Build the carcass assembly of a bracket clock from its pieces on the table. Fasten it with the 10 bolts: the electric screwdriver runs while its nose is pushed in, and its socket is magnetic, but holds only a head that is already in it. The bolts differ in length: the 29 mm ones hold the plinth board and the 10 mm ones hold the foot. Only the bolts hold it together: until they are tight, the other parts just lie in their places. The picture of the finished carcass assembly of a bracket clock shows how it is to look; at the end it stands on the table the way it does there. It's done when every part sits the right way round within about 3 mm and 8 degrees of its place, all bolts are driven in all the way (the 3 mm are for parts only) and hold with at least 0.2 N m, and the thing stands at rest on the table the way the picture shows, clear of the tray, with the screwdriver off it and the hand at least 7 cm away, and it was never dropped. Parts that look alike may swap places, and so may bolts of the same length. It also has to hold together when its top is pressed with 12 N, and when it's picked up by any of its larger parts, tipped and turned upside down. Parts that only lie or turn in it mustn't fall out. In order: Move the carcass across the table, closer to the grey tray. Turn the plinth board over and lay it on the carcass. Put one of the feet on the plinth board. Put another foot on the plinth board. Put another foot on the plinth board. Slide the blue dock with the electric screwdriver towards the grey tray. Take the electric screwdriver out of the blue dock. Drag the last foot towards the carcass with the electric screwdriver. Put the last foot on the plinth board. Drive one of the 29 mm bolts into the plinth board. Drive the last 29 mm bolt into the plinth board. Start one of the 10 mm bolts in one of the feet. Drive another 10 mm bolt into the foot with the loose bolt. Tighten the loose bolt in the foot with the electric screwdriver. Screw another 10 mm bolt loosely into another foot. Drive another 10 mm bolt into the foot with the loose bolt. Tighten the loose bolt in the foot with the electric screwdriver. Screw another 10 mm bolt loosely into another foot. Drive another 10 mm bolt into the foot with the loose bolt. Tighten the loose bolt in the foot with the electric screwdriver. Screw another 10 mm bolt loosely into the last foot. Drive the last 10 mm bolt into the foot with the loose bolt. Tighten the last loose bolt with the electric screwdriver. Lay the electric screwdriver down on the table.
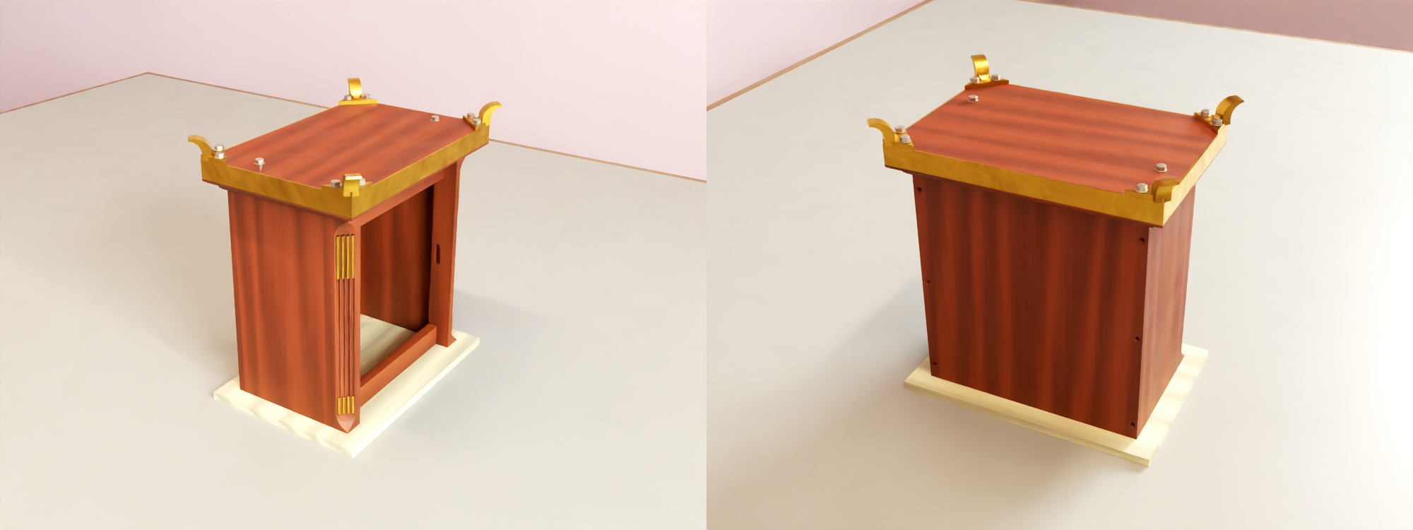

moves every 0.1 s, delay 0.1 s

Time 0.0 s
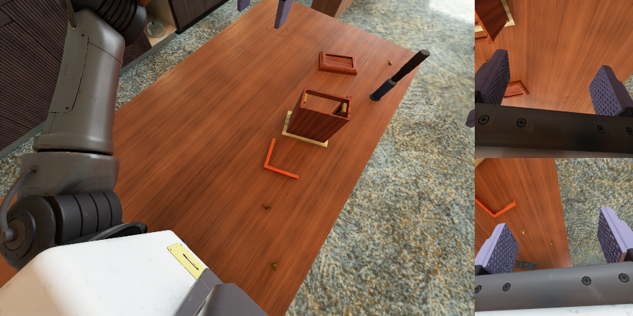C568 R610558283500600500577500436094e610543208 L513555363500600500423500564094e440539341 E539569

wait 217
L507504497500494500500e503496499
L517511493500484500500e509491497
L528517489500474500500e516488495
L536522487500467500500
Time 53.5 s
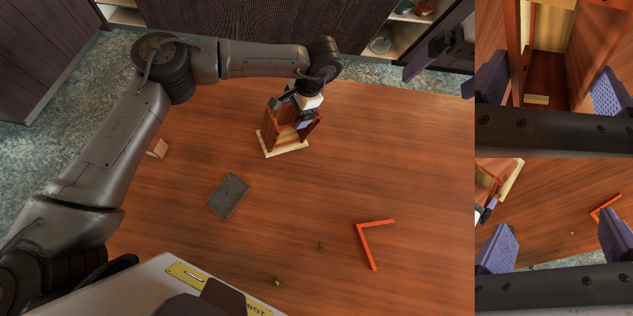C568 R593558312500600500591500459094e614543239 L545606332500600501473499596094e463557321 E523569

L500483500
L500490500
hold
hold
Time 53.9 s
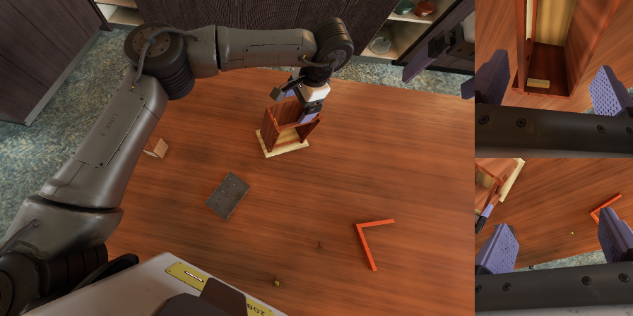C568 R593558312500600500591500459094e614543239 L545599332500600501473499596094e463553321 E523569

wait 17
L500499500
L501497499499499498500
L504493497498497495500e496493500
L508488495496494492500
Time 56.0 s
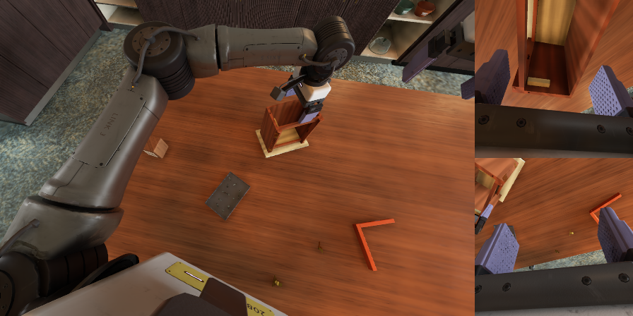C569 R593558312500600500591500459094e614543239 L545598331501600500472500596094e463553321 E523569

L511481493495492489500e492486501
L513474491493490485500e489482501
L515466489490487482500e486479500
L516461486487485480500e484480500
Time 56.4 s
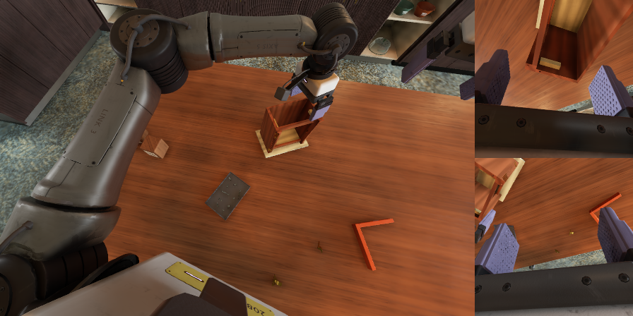C568 R593558312500600500591500459094e614543239 L549591329517598494463512592094e460548321 E523569

L518450483485483478500e482475499
L518442483481481477500e480474498
L516433482478480476500e478473496
L513425482475479475500e475472495
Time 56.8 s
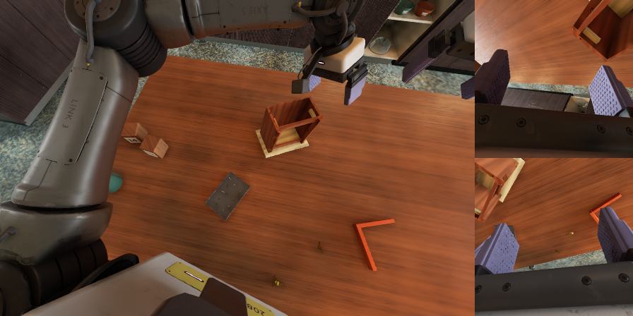C568 R593558312500600500591500459094e614543239 L557570322549585482450545574094e453537321 E523569

L509418482471478474500e473471493
L504413484467478474500e471471492
L498409486464479474500e470472490
L492407490462480474500e470473488
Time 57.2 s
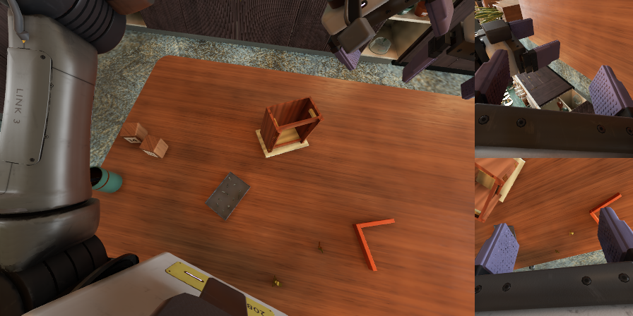C569 R593558312500600500591500459094e614543239 L560537315582551475457585531094e442525318 E523569

L485409494461481475500
L478412497460483476500e469477486
L472418500460485476500
L468425503460487476500
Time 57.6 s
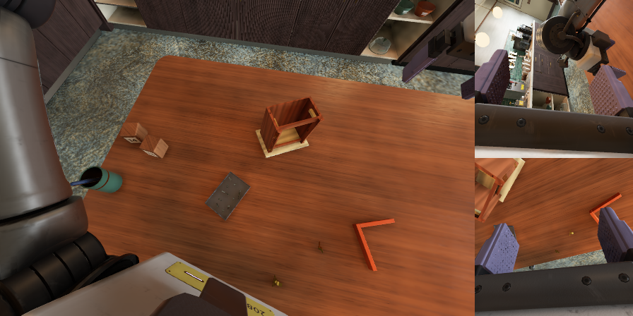C569 R593558312500600500591500459094e614543239 L555499312599506484490595470094e429514312 E523569

L464434505461489477500
L463443506463490479500e473485483
L462453507467491481500
L464462508470492482500
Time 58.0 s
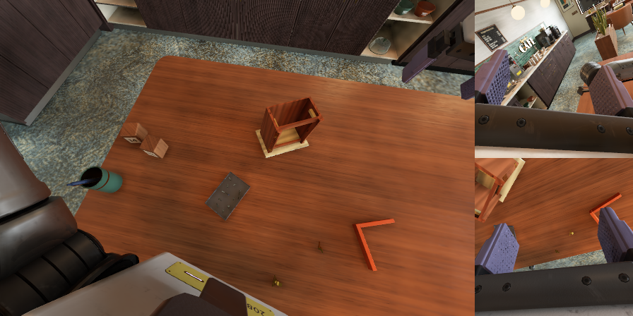C568 R593558312500600500591500459094e614543239 L540470313595471508525561425094e417506305 E523569

L466471507473494483500e481492487
L469477506477495485500
L474483505481496488500
L479488504485497491500
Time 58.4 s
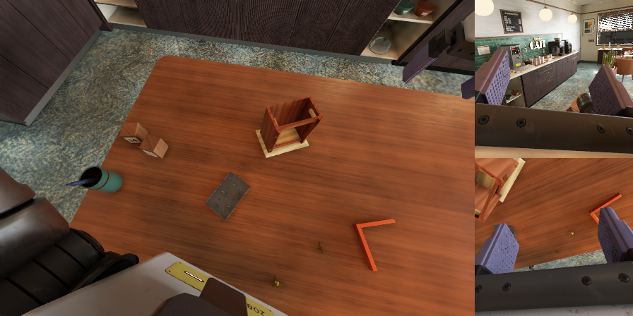C568 R593558312500600500591500459094e614543239 L525457316585457532543519412094e409502299 E523569

L485492502489497493500
L490495502493498496500
L495498501497499498500
hold
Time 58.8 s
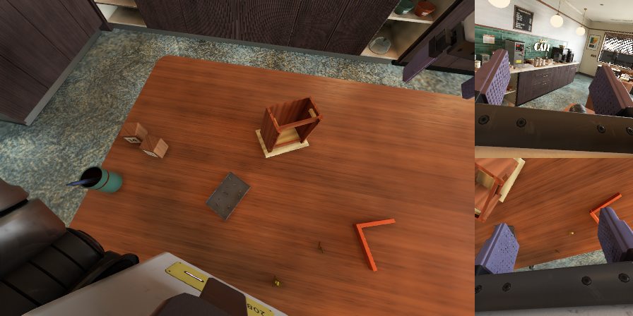C569 R593558312500600500591500459094e614543239 L518453318579455543547499412094e405501297 E523569

L501500500500500500500
L501501500
hold
hold
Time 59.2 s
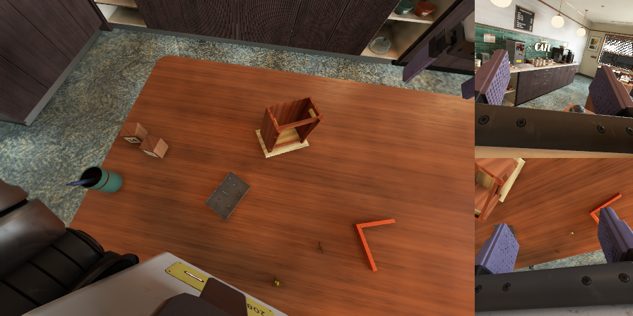C568 R593558312500600500591500459094e614543239 L518453318578455543547498412094e405501297 E523569

L500503504497500500500
L500511516491500499500e500501502
L500523531483499497500
L499538547473498496500
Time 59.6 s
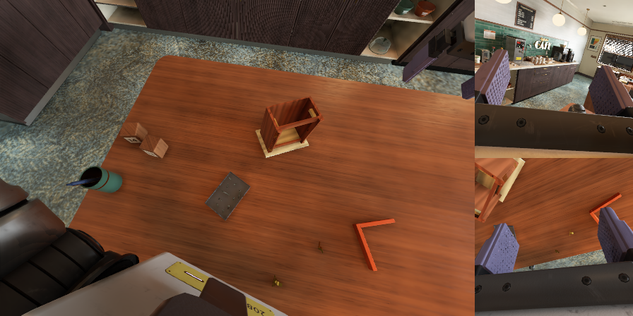C569 R593558312500600500591500459094e614543239 L518455321578457546547492412094e405502297 E523569

L497554560464496495500e501516514
L494571568457494493500
L490589572451490491500e501524519
L484607571445486490500e501526519
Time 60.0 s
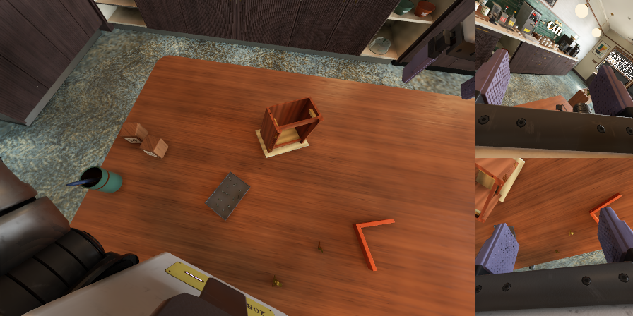C568 R593558312500600500591500459094e614543239 L517477344572479566549449430094e405509304 E523569

L479619561443482490500e500529519
L473631549441478491500e499533519
L467635534442474492500e499533517
L461635518443470494500e497534515
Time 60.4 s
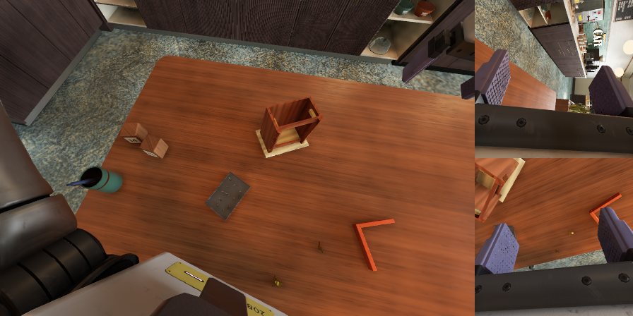C568 R593558312500600500591500459094e614543239 L509527370554532578546412504094e405521312 E523569

L456627502447467497500e496533513
L451614489451465500500e495530510
L450600480455465503500
L453582474461467506500e494524505
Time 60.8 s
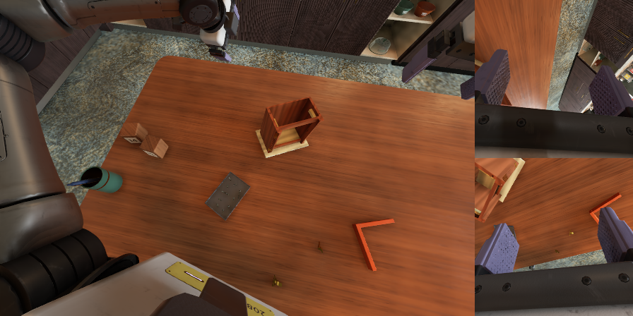C568 R593558312500600500591500459094e614543239 L490581373526583550519445581094e404536318 E523569

L461564472468472507500
L469546475475477507500
L477532480482483506500e497511501
L486519487489490504500
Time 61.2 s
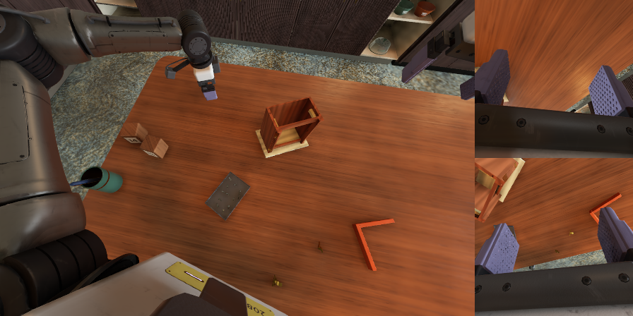C569 R593558312500600500591500459094e614543239 L473610362504599510481491598094e401546319 E523569

L494508494495496502500
hold
hold
hold
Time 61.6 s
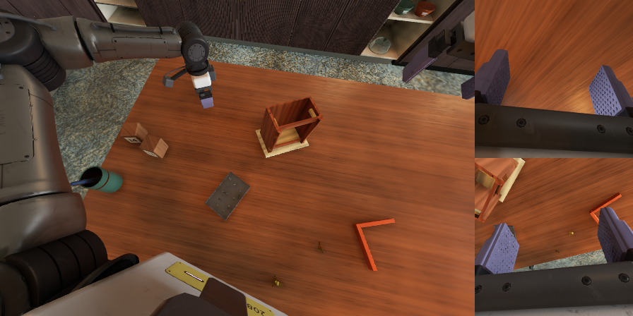C568 R593558312500600500591500459094e614543239 L469614358500600500472500596094e400547320 E523569

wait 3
B506501500
B516503500
B529506500
B541509500
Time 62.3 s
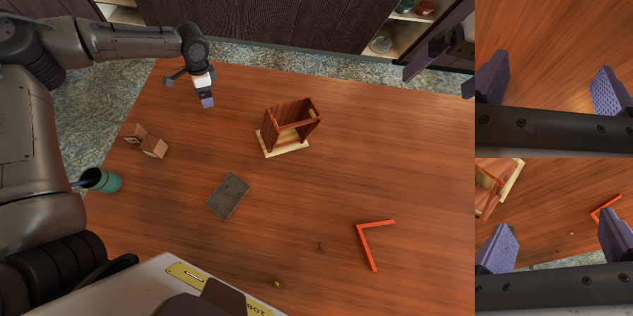C569 R593558312500600500591500459094e614543240 L469615358500600500473500596094e401547320 E523569

B551511500
B558512500
B562513500
B564514500
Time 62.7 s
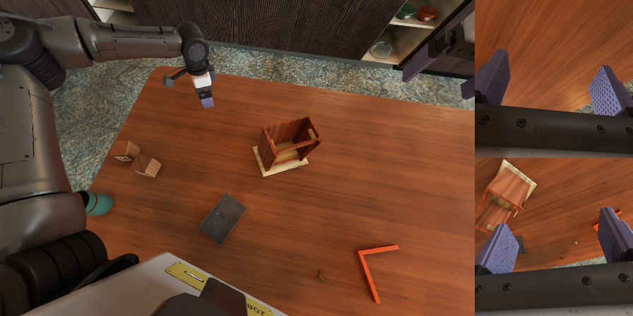C569 R593558312500600500591500459094e614543240 L469614358500600501473499596094e401547320 E523569

B563514500
B560513500
B553511500
B544509500
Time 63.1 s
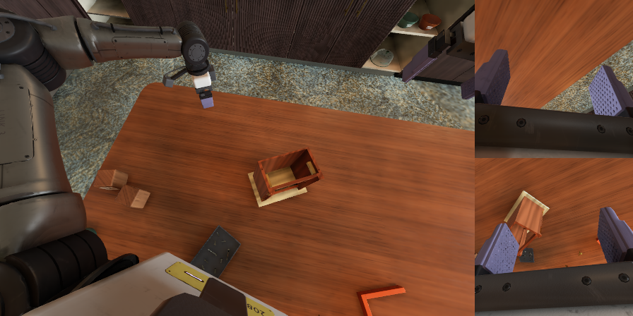C568 R593558312500600500591500459094e614543239 L469614359500600501473499596094e401547319 E523569

B534507500
B522505500
B510503500
hold
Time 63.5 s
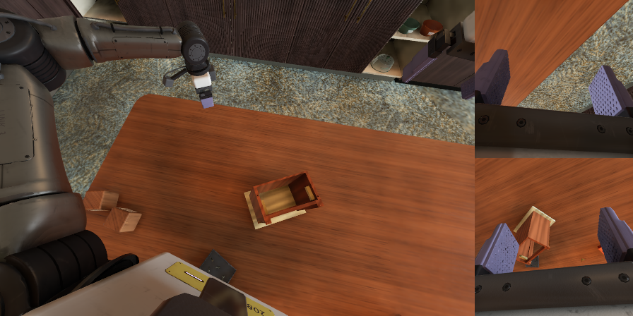C568 R594558312500600500591500459094e614543239 L470614359500600501473499596094e400547319 E523569

hold
hold
hold
hold
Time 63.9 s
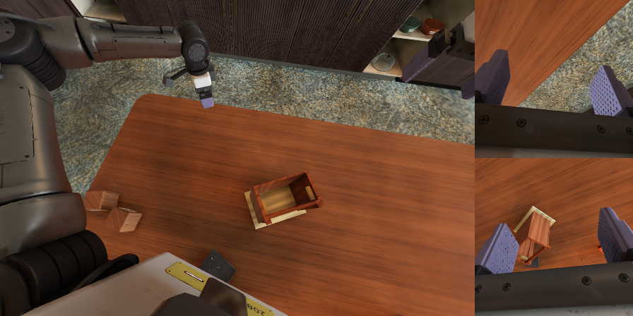C569 R593558312500600500591500459094e614543240 L469615358500600500473500596094e401547320 E523569

hold
hold
hold
hold
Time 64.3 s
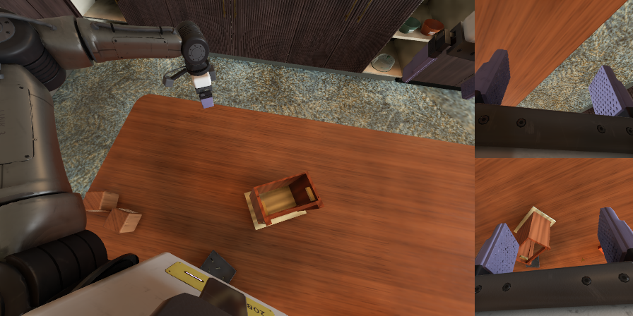C569 R593558312500600500591500459094e614543240 L469614358500600501473499596094e401547320 E523569

hold
hold
hold
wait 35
R500501501501501503476 L499496500
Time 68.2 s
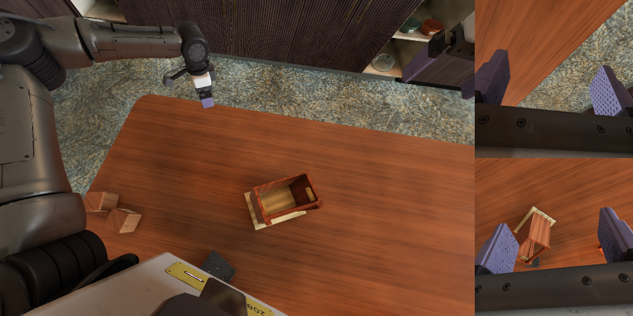C568 R593558312500600500591500459094e614543239 L469614358500600501473499596094e401547320 E523569

R503506504505505512500e508503490 L499484500
R506510506509509521500 L500471500
R511512508512512528500 L501460500
R514512509513514532500 L502455500
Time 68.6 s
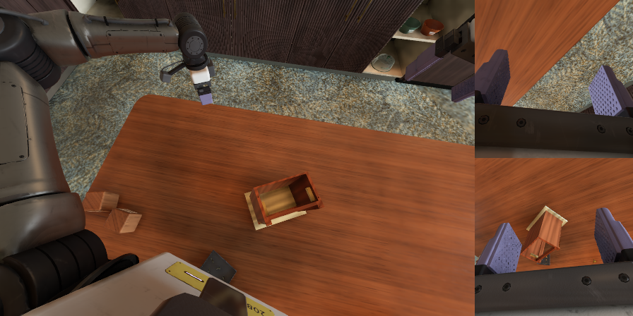C568 R594560313484598508587518454083e617545236 L469608358500600501473499596094e400544319 E523569

R519508510514517533500 L501454501e501480494
R524503509514519532500 L500459501
R529498507514521531500 L500468500
R535495505514523530500 L500478499
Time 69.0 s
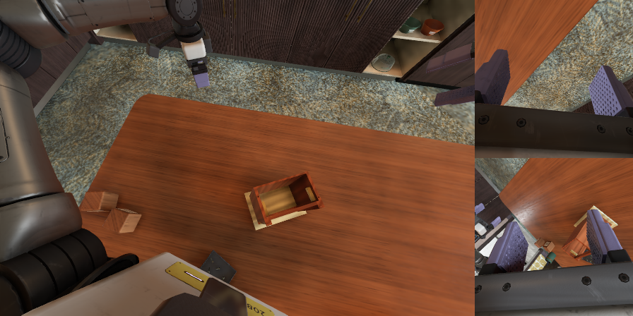C568 R602563318447578534556562445070e624559227 L470589359500600501473499596094e400536316 E523569

R543494503513524529500 L500490500
R549493500512525527500
R553493497511525525500 L500500500
R554494494510525524500
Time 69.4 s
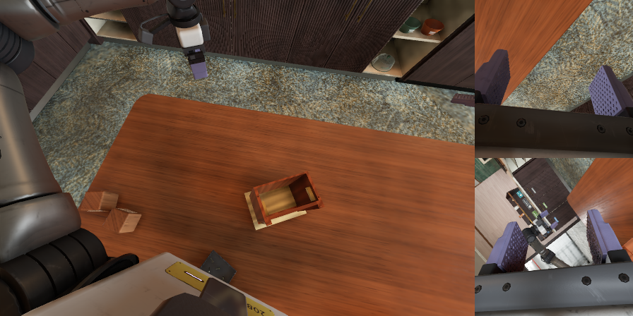C569 R619560319439543567505586449070e629569214 L470583359500600500473500596094e400534316 E523569

R554496490509524521500 L500500500
R554498487508523519500
R554498484507522517500e504505472
R553499482506521516500
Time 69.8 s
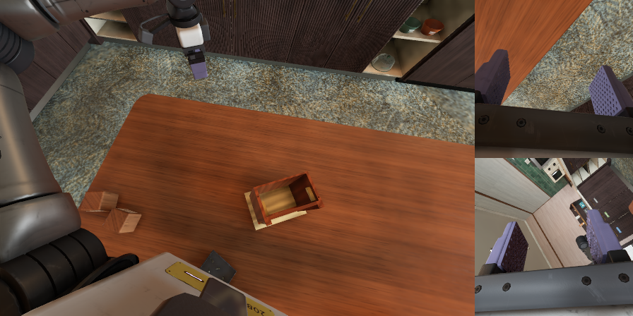C569 R642557315458516589462586467070e631576202 L470583359500600501473500596094e400534316 E523569

R553500479505521516500
R551502477505521515500
R550502474505520514500
R548503472504520513500
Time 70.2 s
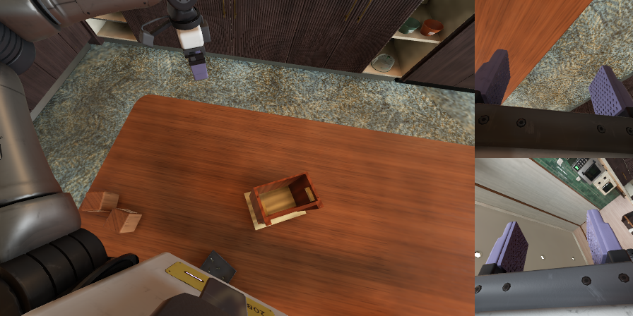C568 R665558306486501599435576490070e632578191 L470584359500600501473500596094e400535316 E523569

R547504471504520513500
R546505469504519512500
R545508466503519512500
R543509465503519512500
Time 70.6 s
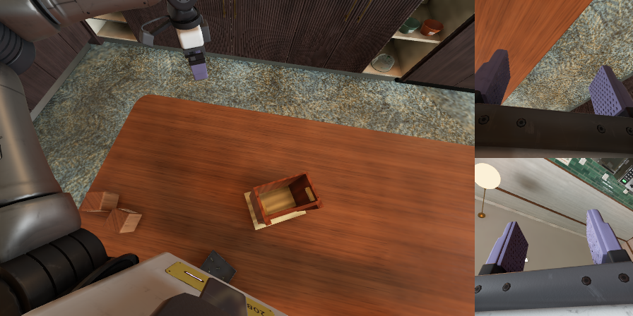C569 R686560294514495599423562515070e632578182 L470584359500600501473500596094e400535316 E523569

R541509463503519512500
R539509461503518511500
R538509458503518511500
R534509459503517510500
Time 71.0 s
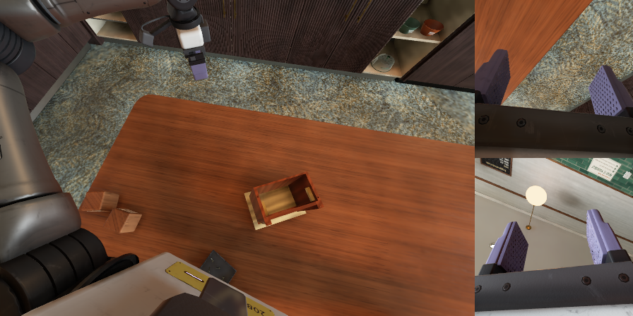C568 R703563278541495591421547539070e632575173 L470584359500600501473500596094e400535316 E523569

R528508465502515508500
R522507471501512507500
R520506474501511506500
R519506474501510506500
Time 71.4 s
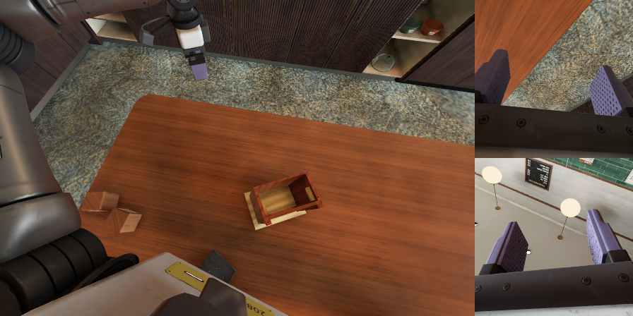C569 R715567262560499580426535557070e631569166 L470584359500600500473500596094e400535316 E523569

R517506474501510506500
R516507473501510506500
R516508471501511506500
R519510462501514508500
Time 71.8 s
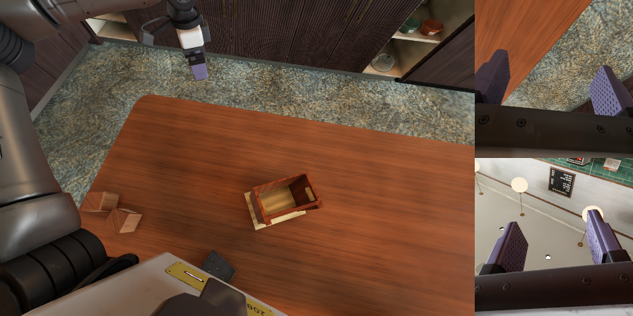C569 R723569251571502570432528568070e630564162 L470584359500600500473500596094e400535316 E523569

R520511454501516510500
R520512448502517510500
R519512447502518510500
R517510447502518510500
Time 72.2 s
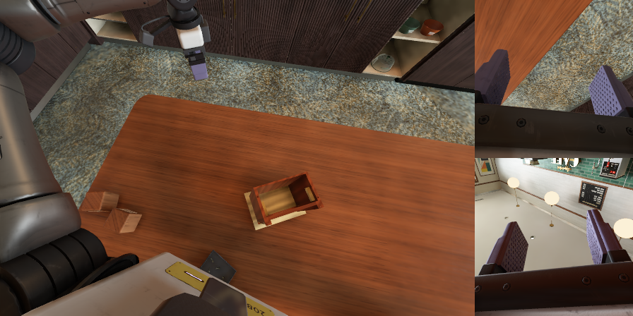C569 R731573232584511553446518582070e629564156 L470584359500600501473500596094e400535316 E523569

R514509447502518510500
R511509446502518510500
R509509444502518510500e494506485
R505508445502518510500
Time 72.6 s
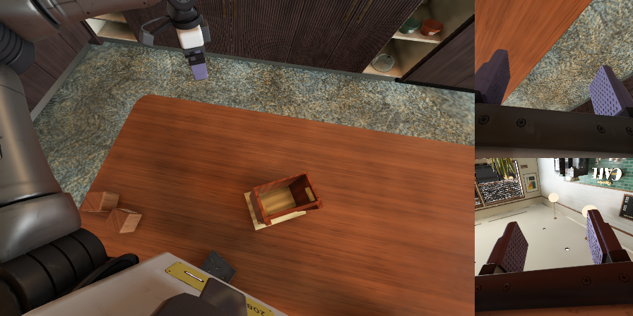C568 R737578209593523530468509594070e626565149 L470584359500600501473500596094e400535316 E523569

R502507444502519510500
R499506445502519510500
R497506444502518510500e493505487
R496506445503518510500
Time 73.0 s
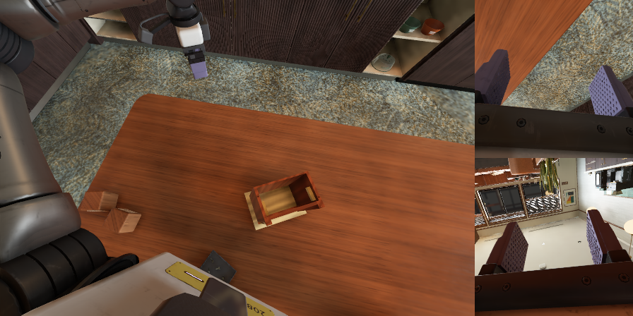C569 R738580185593536505493503600070e623566143 L470583359500600501473500596094e400534316 E523569

R496506450503517509500
R497505460501514507500
R498503472501510505500
R499502486
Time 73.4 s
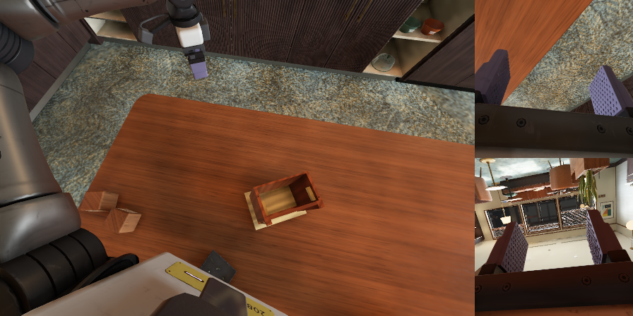C569 R736582164587548485517500599070e621567139 L470583359500600500473500596094e400534316 E523569

hold
hold
hold
hold
R500501500 L500501500
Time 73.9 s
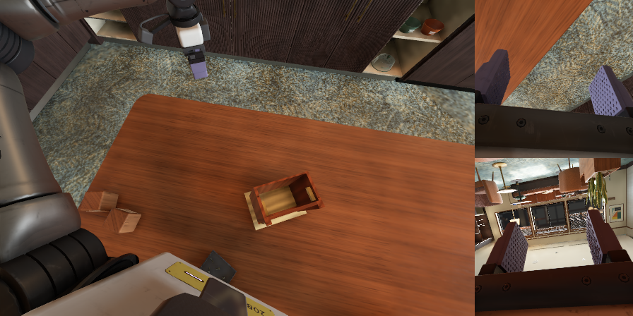C568 R736583161585550482521500598070e621567139 L470583359500600501473500596094e400534316 E523569

R500506500e500508501 L500506500
R500513500e500516501 L500514500e500511500
R499520500e500522501 L500521500e500520500
R499526499e500527500 L500526499e500527499
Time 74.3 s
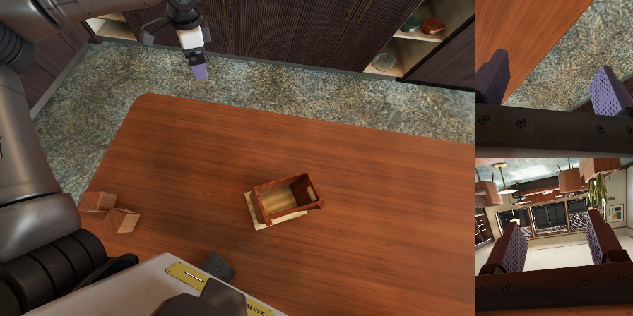C568 R736584161585550482521499598070e621568139 L470584359500600501473499596094e400534316 E523569

R500530500e500531501 L500529500e500531499
R500533500e501533501 L500533500e500533499
R500533501e501534500 L499533500e501534498
R500532500e501533500 L499532500e501534497
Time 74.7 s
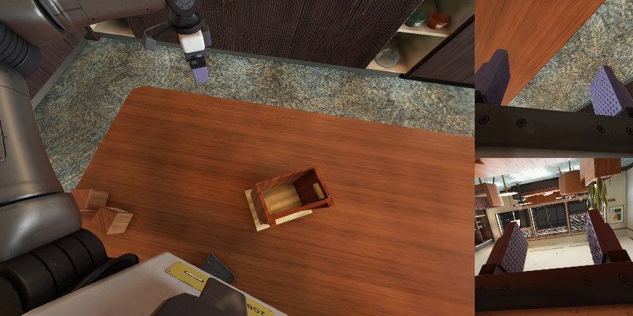C568 R736587161585550482521500598070e621570139 L470587359500600501473499596094e399536317 E523569

R500529500e501530500 L500529500e502531496
R500525500e501525499 L500525500e503526495
R500519500e501519499 L500519500e503521495
R500511500 L500511500e503514495
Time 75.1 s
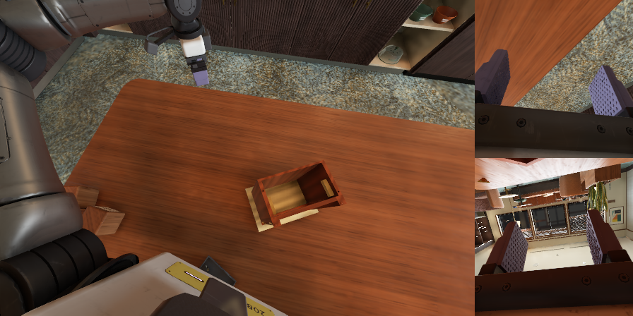C568 R736589161585550482521500598070e620573139 L469589359500600500473500596094e399538317 E523569

Re501505500
Le502501497
Re501495500
L500502500e501503498
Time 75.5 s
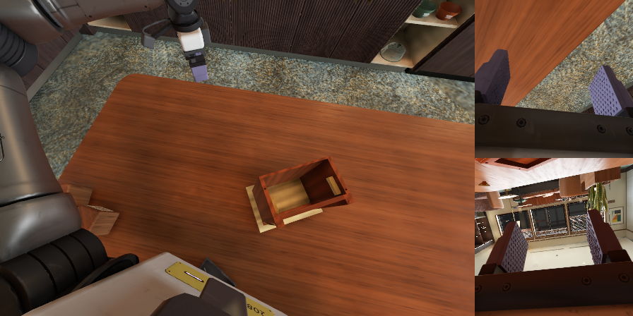C568 R736585161585550482521499598070e621571139 L469585359500600501473499596094e399535316 E523569

Re501494500
hold
hold
hold
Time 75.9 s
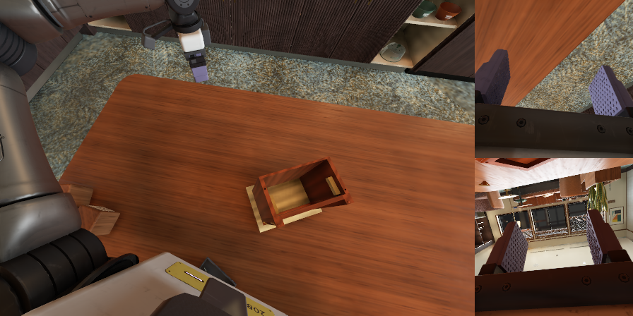C568 R736586161585550482521500598070e621571139 L470586359500600501473499596094e400536316 E523569

hold
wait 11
E498499
E486495
E464486
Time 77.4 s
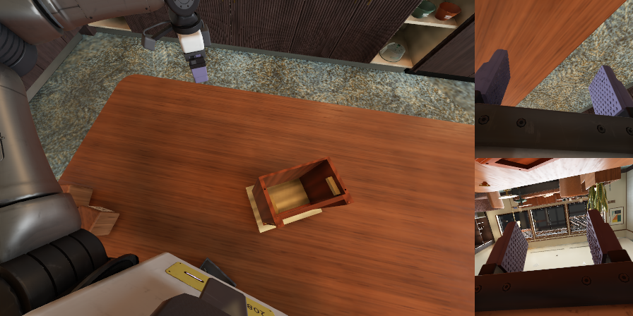C568 R736586162585550483520500598070e621571139 L469586358500600501472500596094e399536316 E523569

E435476
E405464
E378454
E356446
